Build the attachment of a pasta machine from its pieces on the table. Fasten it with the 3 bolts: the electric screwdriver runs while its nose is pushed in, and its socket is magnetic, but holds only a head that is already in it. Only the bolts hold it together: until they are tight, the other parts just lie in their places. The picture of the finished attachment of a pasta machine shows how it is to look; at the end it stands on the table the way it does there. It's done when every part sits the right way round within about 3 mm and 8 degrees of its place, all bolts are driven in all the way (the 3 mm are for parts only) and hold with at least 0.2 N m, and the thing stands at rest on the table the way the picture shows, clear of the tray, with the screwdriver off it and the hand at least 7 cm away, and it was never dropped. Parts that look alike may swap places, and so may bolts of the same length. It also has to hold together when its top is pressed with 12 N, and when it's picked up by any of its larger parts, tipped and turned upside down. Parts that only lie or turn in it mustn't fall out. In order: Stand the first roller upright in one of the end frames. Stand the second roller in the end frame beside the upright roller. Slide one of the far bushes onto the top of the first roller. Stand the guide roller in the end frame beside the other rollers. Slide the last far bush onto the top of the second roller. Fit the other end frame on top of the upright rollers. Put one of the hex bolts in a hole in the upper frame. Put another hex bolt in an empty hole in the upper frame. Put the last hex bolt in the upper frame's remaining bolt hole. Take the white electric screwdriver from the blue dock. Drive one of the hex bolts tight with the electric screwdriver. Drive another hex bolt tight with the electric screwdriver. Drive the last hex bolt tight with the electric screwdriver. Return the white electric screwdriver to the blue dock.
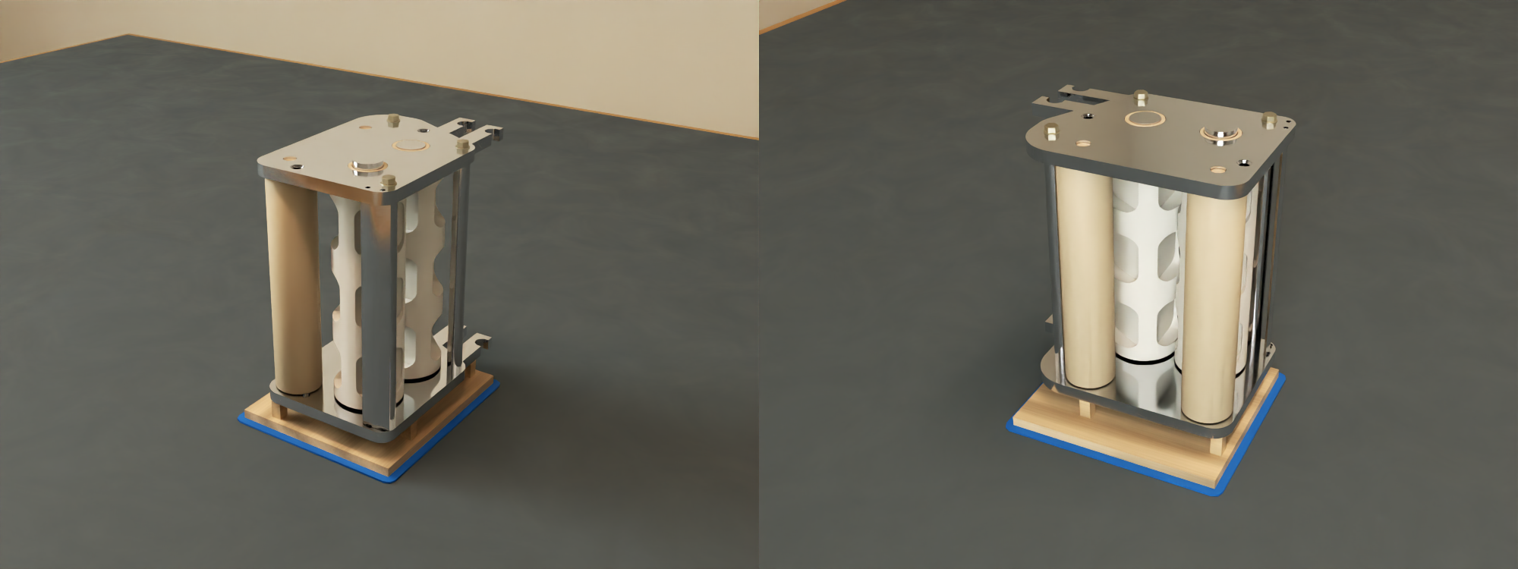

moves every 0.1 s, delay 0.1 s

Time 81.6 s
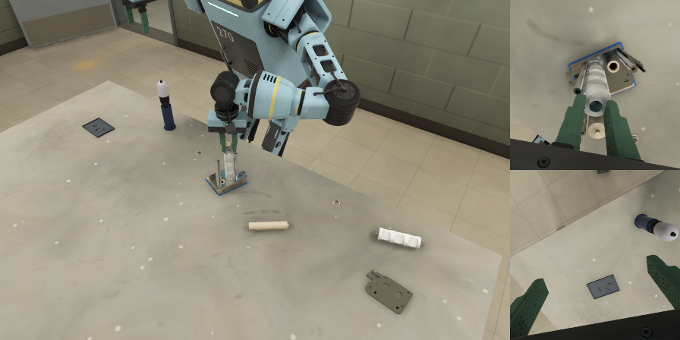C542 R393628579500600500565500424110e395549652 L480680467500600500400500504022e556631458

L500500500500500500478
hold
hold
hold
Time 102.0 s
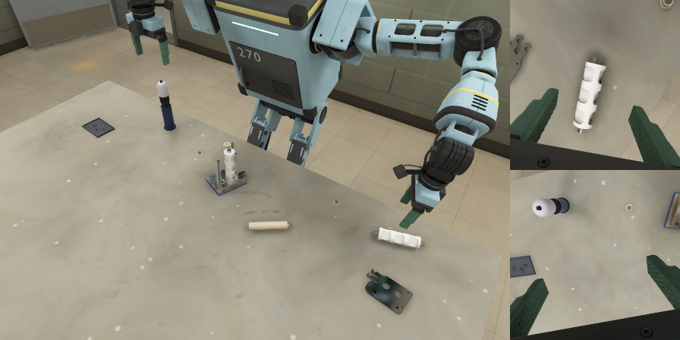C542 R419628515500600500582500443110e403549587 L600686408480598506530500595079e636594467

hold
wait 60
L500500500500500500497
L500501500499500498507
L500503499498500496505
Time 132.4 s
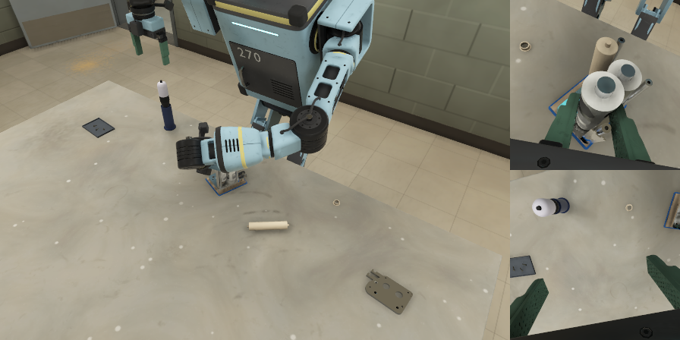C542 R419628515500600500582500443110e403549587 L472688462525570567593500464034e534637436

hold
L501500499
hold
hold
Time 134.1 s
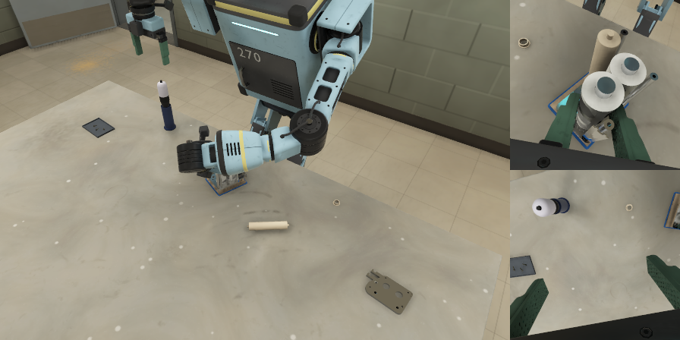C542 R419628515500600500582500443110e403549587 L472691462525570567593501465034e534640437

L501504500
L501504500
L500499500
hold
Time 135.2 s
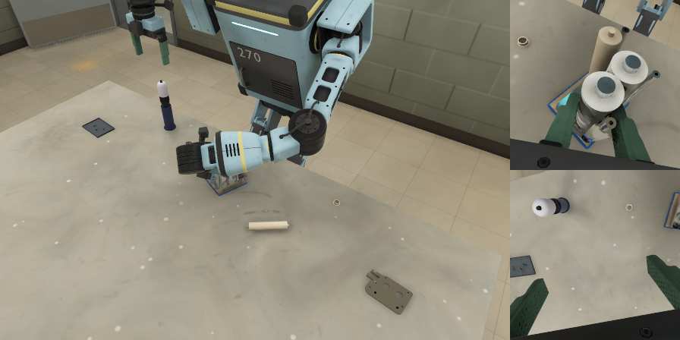C542 R419628515500600500582500443110e403549587 L472692462525570567593500464034e534641438

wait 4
L501500501500500500514
L501500501500500500505
hold
hold
hold
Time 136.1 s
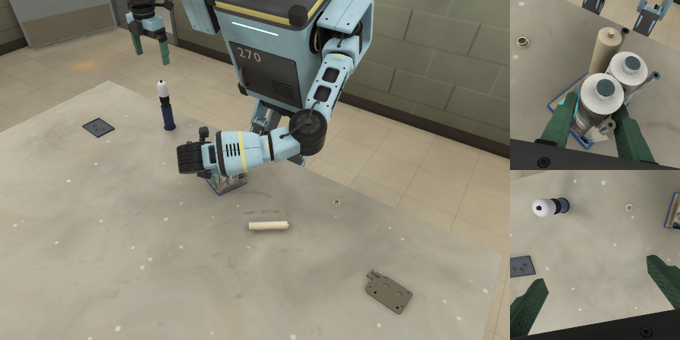C542 R419628515500600500582500443110e403549587 L472692462525570567593500464039e534641437

L499497498
L499493496
L497487494
L497482492
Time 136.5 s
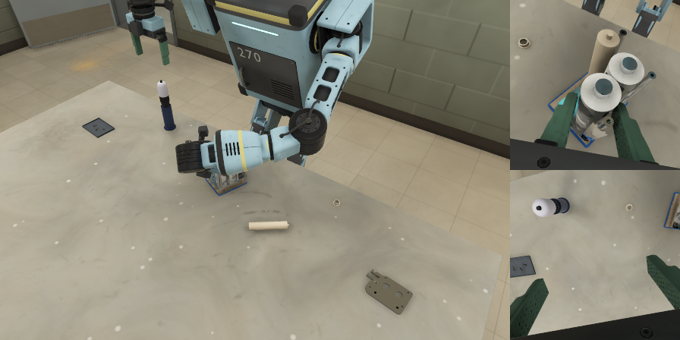C542 R419628515500600500582500443110e403549587 L472690461526570567593500464039e534640437

L497473490e497479493
L498467490499500500503
L498466493497499500500
L499471498495498500493
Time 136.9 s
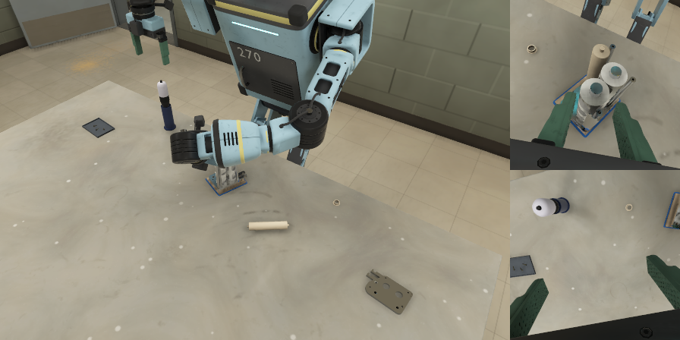C542 R419628515500600500582500443110e403548587 L471678457525571566593500465042e533632435

L500478501491497501500
L501488502487496502495e511483491
L501496503485495502500
L501501504483494502500
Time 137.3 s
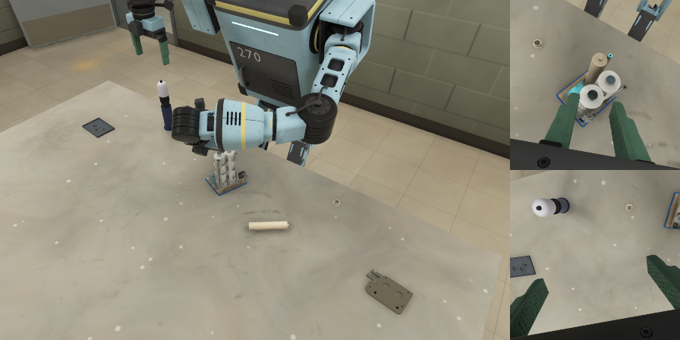C542 R419628515500600500582500443110e403549587 L471670457521580556595496470035e536626431

L501503505483494502500
L502502505483493503497
L502502505483493504500
L502501504483493504500
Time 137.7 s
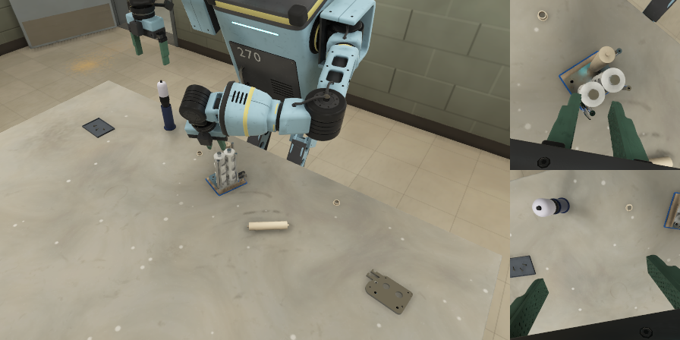C542 R419628515500600500582500443110e403549587 L472671459513593535598494481032e541621429

L502501504483493504500
L501501504484493505500
L501501503486493505500
L501500502488494504503
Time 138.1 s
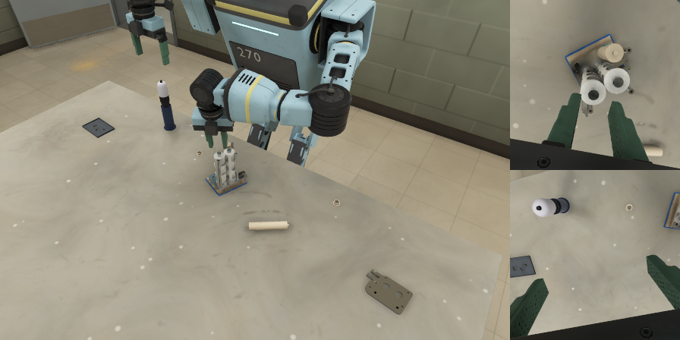C542 R419628515500600500582500443110e403549587 L472671461504599512600497492032e543617428

L501500501491496502500
L501501501495498501495
L500500500498499501500
L500500500
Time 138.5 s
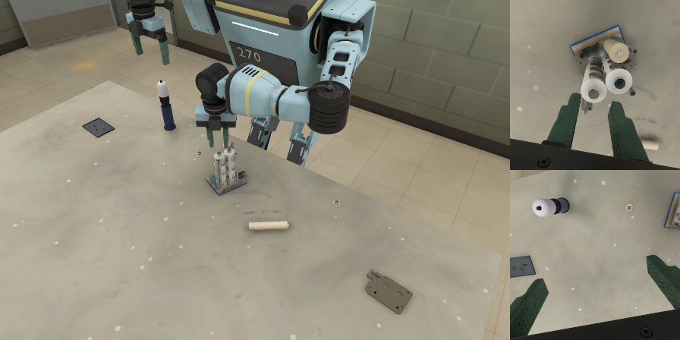C542 R419628515500600500582500443110e403549587 L473671461500600501600500498030e542615428

hold
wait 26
L500501500500500500492
L500504500
L500508500
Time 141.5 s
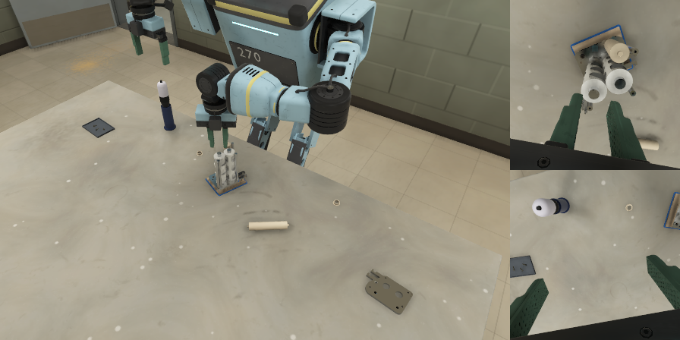C542 R419628515500600500582500443110e403549587 L473672461500600501600500498022e542615428

L499512500
L499514501499501500500
L500514501
L500512500
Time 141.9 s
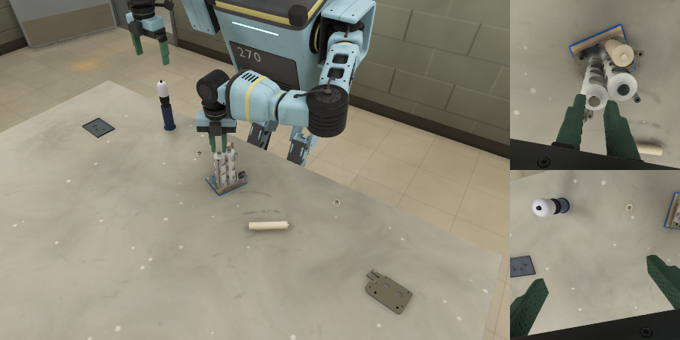C542 R419628515500600500582500443110e403549587 L472677462500600500600500497022e542619428

L500509500
L500505500
hold
hold
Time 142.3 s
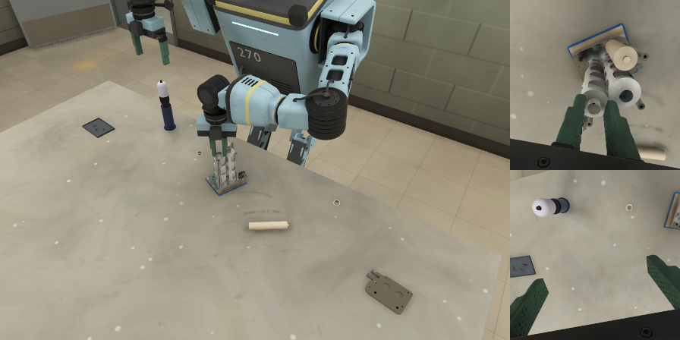C542 R419628515500600500582500443110e403549587 L472680462500600500600500497022e542620428

L500500500500500500478
hold
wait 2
L500500500500501500500
L499500500500505500500
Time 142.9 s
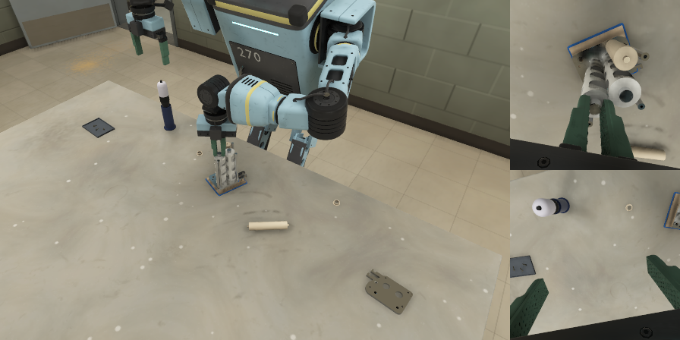C542 R419628515500600500582500443110e403549587 L472680462500600500600500497013e542620428

L499500500500511500500
L499500500500519500500
L500500500500526500500
L500500500500530500500
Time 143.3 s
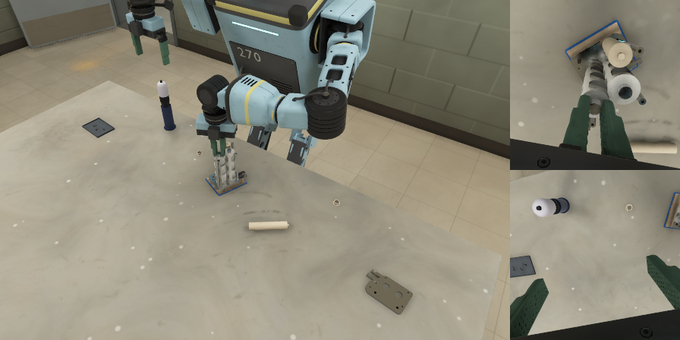C542 R419628515500600500582500443110e403549587 L472680462501600500598499481013e542619428

L500500500500531500500
L500500500501530500500
L500500500501527500500
L500500500500519500500
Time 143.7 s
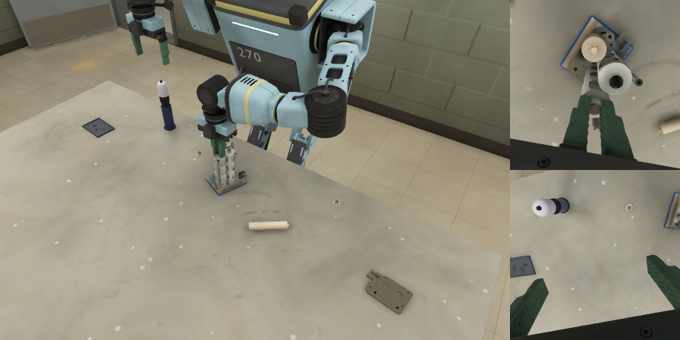C542 R419628515500600500582500443110e403549587 L472680462500600500580499440013e542618428

L499500500500512500500
hold
L500500500500501500514
L500500500500500501506
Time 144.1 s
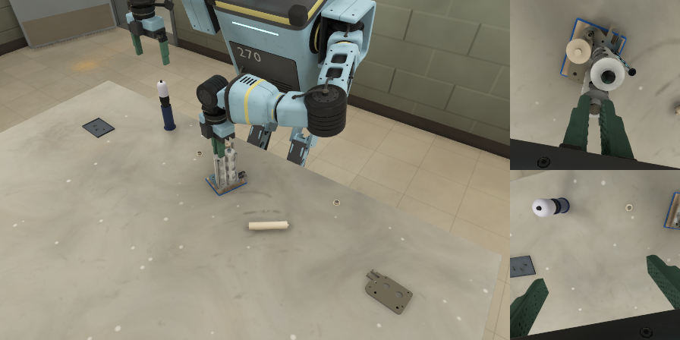C542 R419628515500600500582500443110e403549587 L472680462501600500566499425013e541618428

hold
hold
L500500500500500500503
L500498500
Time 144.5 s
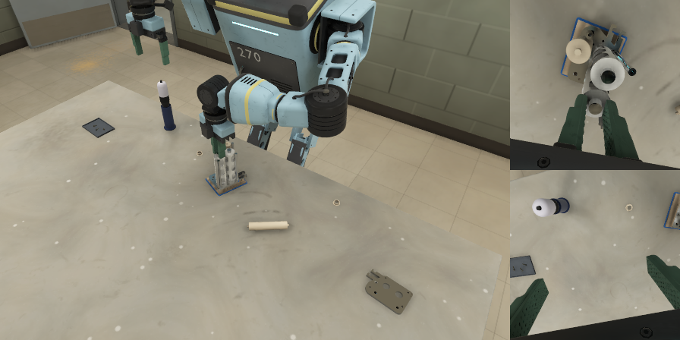C542 R419628515500600500582500443110e403549587 L472680462500600500566500425019e542618428

L500495500500500500525
L500489500
L501485500e500488499
L501483500
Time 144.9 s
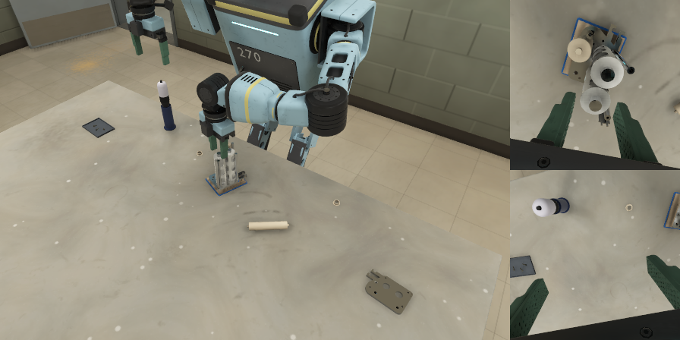C542 R419628515500600500582500443110e403549587 L472678462500600500566500425045e542617428

L500484500
L500488500
L500491500
hold
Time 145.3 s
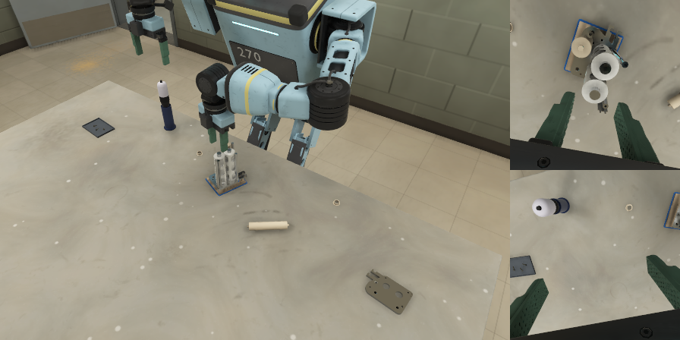C542 R419628515500600500582500443110e403548587 L472671462500600500566500425045e542612428

hold
hold
hold
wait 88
L499500500500500500509
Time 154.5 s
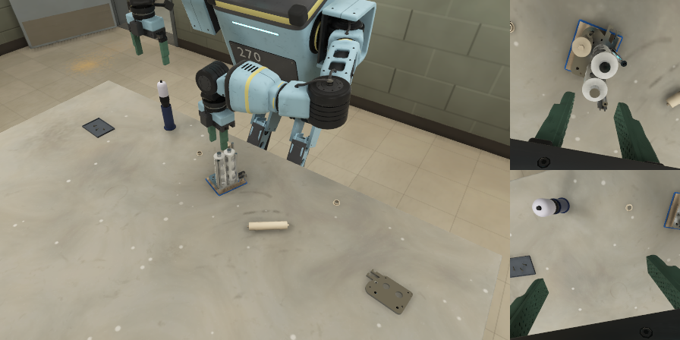C542 R419628515500600500582500443110e403548587 L472670462500600500566500425045e542612428

L498501504
L495501509500500500508
L491504518500501500500
L488507525500502500506
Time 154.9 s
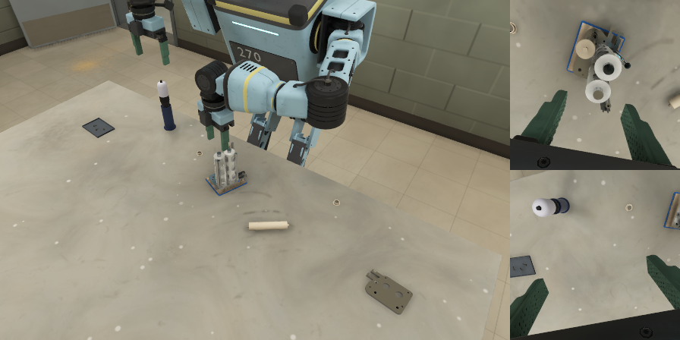C542 R419628515500600500582500443110e403548587 L471670463500600500566500425062e540612428

L484510534
L481513540500502500500
L481517541500502500500
L481519539500502500500
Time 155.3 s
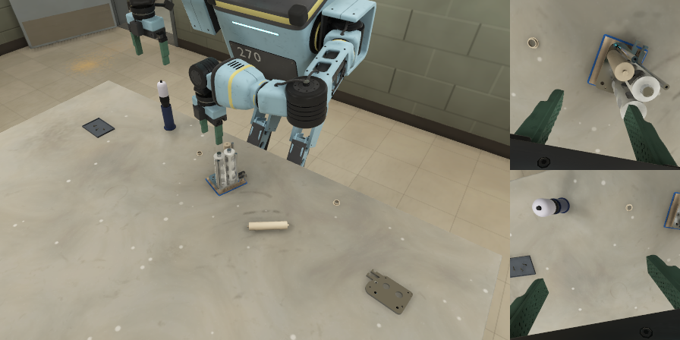C542 R419628515500600500582500443110e403548587 L465674477500600500564499423068e528615433

L482523537
L483527535500502501505
L484532532
L485534529500501500500
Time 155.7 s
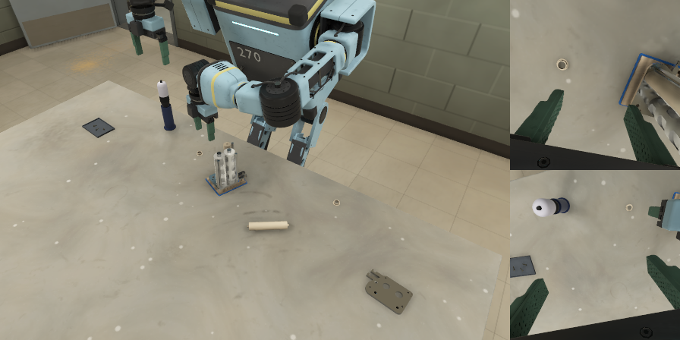C542 R419628515500600500582500443110e403548587 L457685493501600499562499422071e515622443

L488534524501501500497
L490530519
L494523513500501501500
L497515508
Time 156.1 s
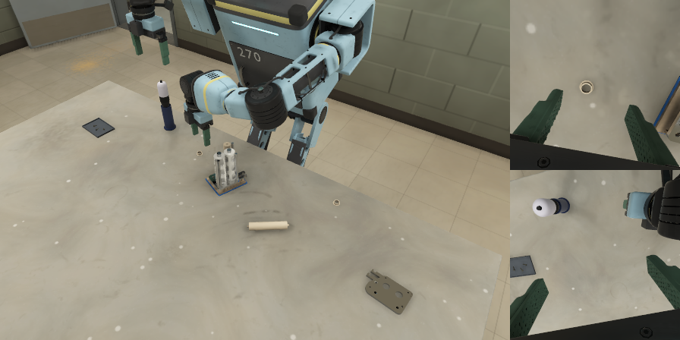C542 R419628515500600500582500443110e403548587 L451699504501600500561499421070e507630452

L499508503
hold
hold
hold
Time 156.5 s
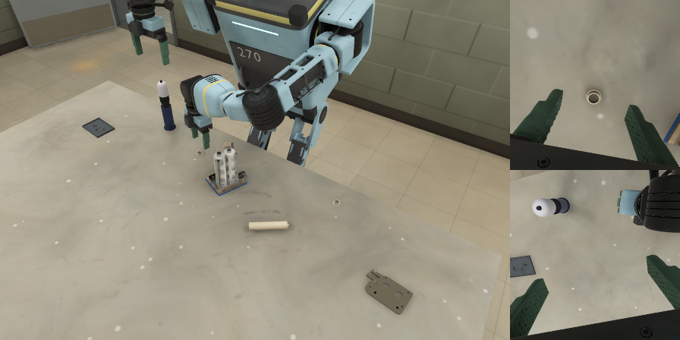C542 R419628515500600500582500443110e403548587 L450703506500600500560500420070e506633454

hold
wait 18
L500500500500500500486
L499501499
L498503498500500500481
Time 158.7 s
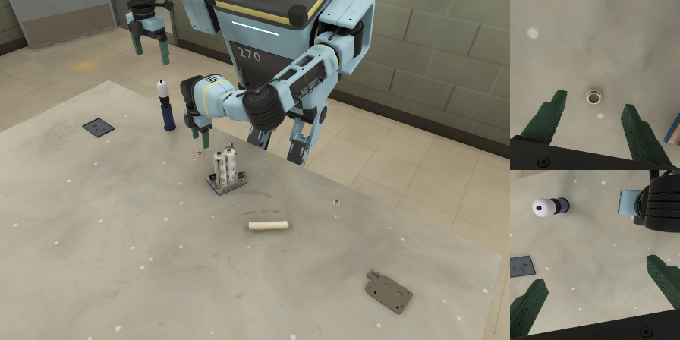C542 R419628515500600500582500443110e403548587 L450703506500600500560500420056e506633454

L498505498
L497507498500501500489
L497508498
L497509497
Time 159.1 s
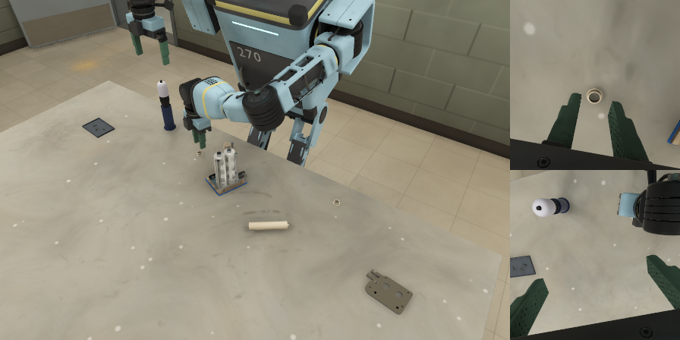C542 R419628515500600500582500443110e403548587 L449706505500600500560500420032e506633455

L497510497
L498511498
L499511499
L499510500
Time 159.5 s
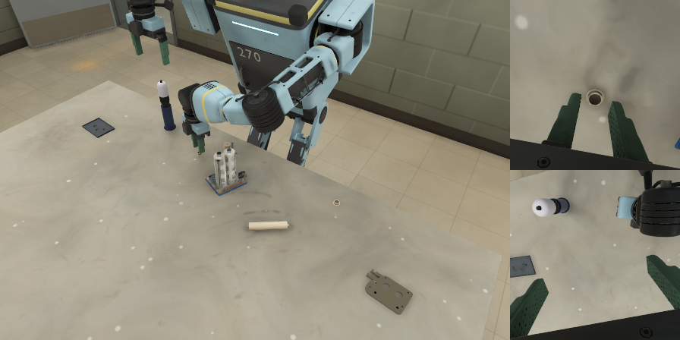C542 R419628515500600500582500443110e403548587 L448710504500600500560500420032e506635456

L500507500
L500504500
L500502500
L500501500
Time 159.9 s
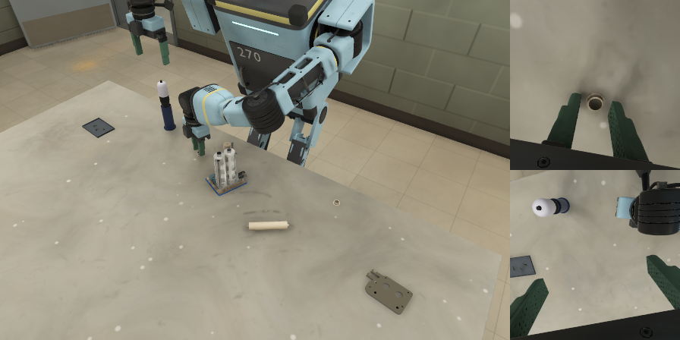C542 R419628515500600500582500443110e403548587 L448713504500600500560500420032e506637457

hold
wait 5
L500502500
L501504500
hold
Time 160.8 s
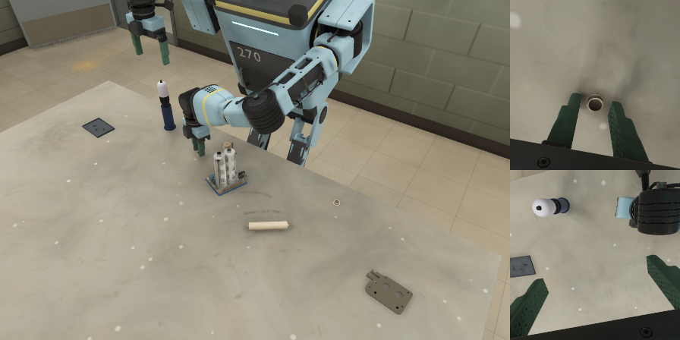C542 R419628515500600500582500443110e403548587 L448713504500600500560500420032e506637457

L500501500
L500500500500499500468
hold
hold
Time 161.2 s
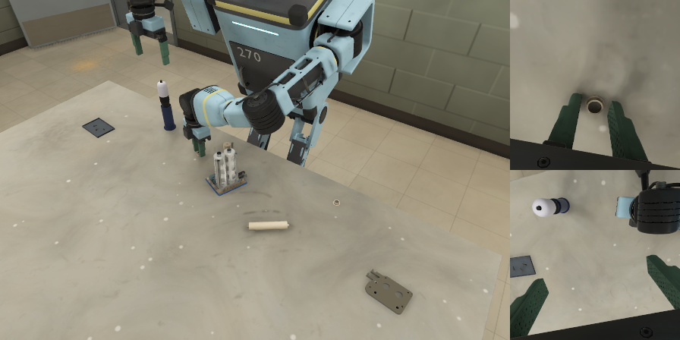C542 R419628515500600500582500443110e403548587 L448714504500600500560500420023e506638457

hold
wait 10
L500499500
L499496500
L500491499
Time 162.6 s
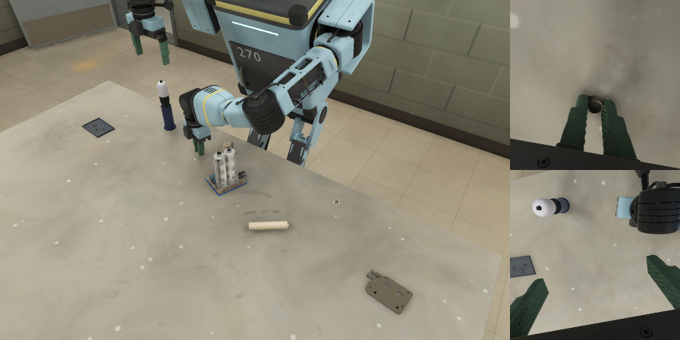C542 R419628515500600500582500443110e403548587 L448714504500600500560500420017e506638457

L501485499
L502478497500501499500
L505471494500502499500
L508465491500503500500
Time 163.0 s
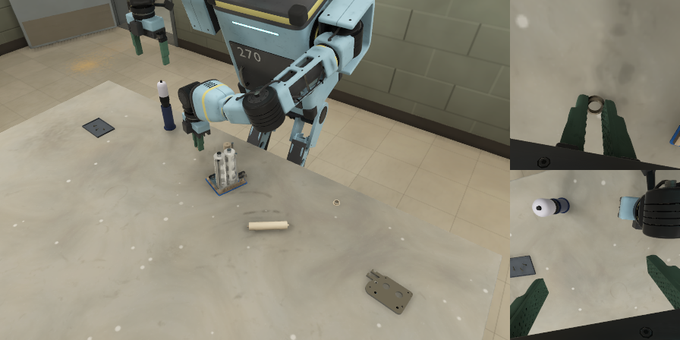C542 R419628515500600500582500443110e403548587 L449706503500600500560499420017e506634455

L510460488500503500500
L512458485500504499500
L515459482500504499500
L518463479500505500500
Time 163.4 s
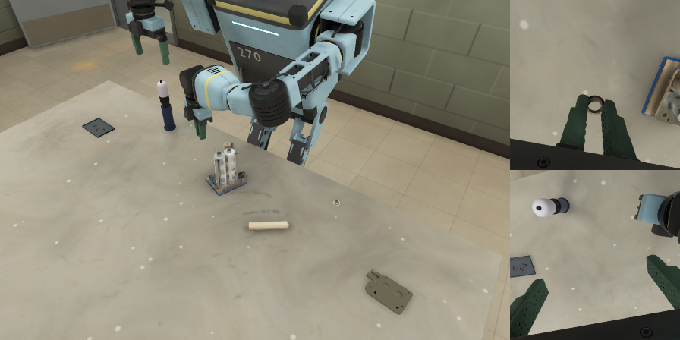C542 R419628515500600500582500443110e403548587 L454688498500600499555499417017e510625447

L520467476500506500500
L523472473500506499500
L525478469500507499500
L527485467500507500500
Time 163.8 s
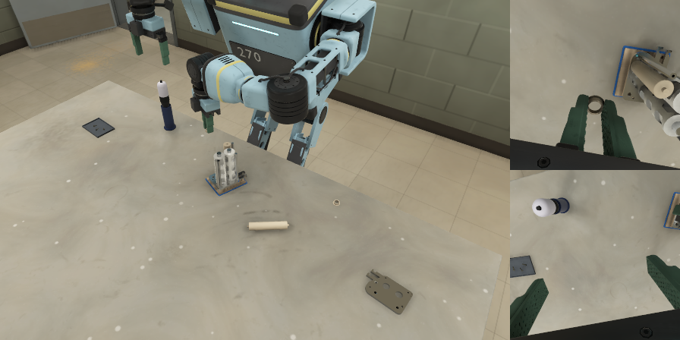C542 R419628515500600500582500443110e403548587 L463675487500600499548499412017e520616438

L529492466500508500500
L528499467500508499500
L524504470500507499500
L519507477500505499500
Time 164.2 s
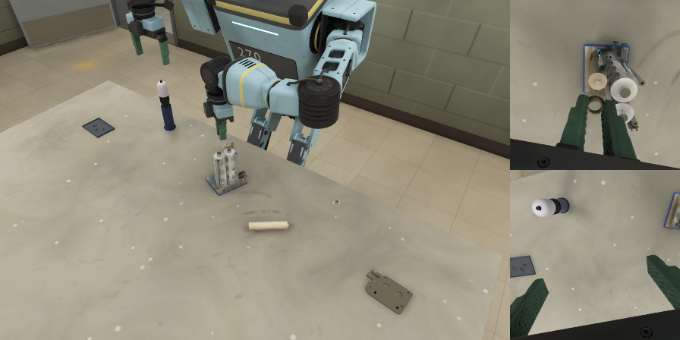C542 R419628515500600500582500443110e403548587 L476673471500600500536500407017e540613428

L513507485500504500500
L508505492
hold
hold
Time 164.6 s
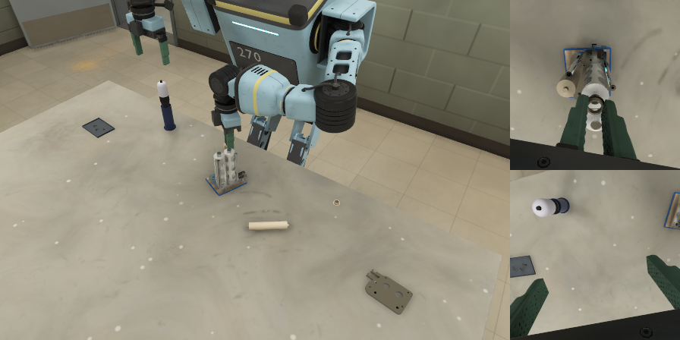C542 R419628515500600500582500443110e403548587 L480675467500600500533500406017e546614427

hold
hold
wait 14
L500501499500500499500
L499502499501500495500
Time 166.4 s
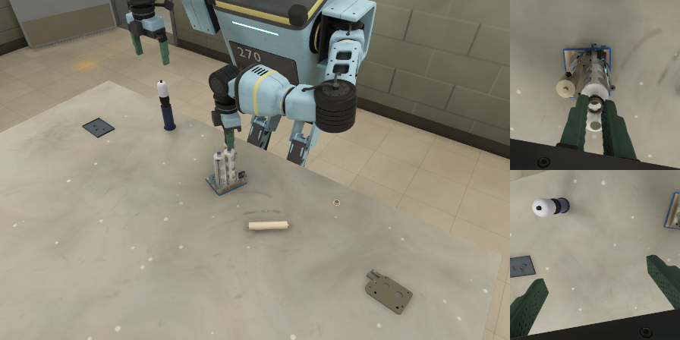C542 R419628515500600500582500443110e403548587 L480675467500600500533500406017e546614427

L498503499503500492500
L497503500504500491500
L498503500504501489500
L499503500504500486500
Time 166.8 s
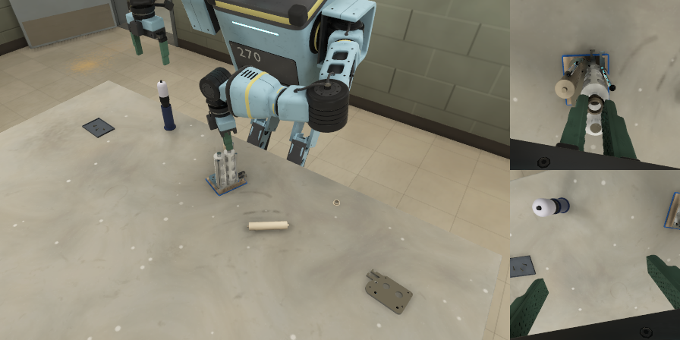C542 R419628515500600500582500443110e403548587 L479676466514599505532500405017e540614428

L500503500504500485500
L500503500505500486500
L499502499504500489500
L499502499502500494500
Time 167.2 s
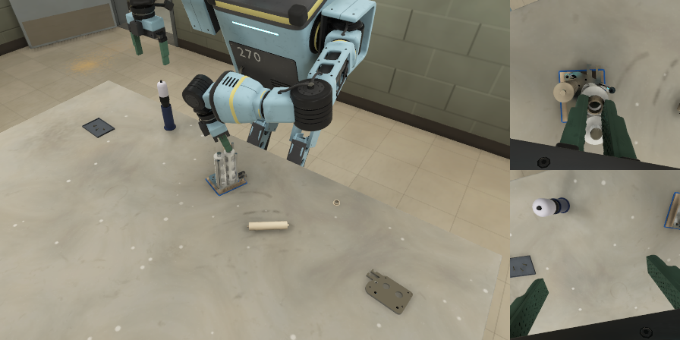C542 R419628515500600500582500443110e403548587 L479677466532594511532500405017e533616431

L500502499
L501502500
L501501501
L502500502
